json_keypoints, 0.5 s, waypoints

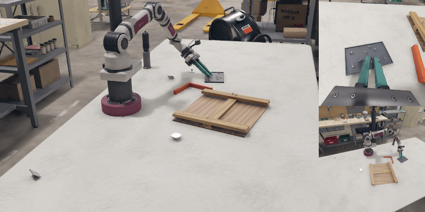R 289 452 780, 75 -14 -65, -18 -98 0, 13. Camera 624 -1317 1419, -30 86 -41, 95 31 -4
{"arm": {"points": [198.9, 468.1, 857.9, 292.1, 467.7, 780.5, 286.2, 435.7, 780.4]}}

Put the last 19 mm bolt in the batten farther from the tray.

{"arm": {"points": [200.0, 468.5, 853.7, 293.1, 468.6, 776.3, 287.4, 436.5, 776.2]}}
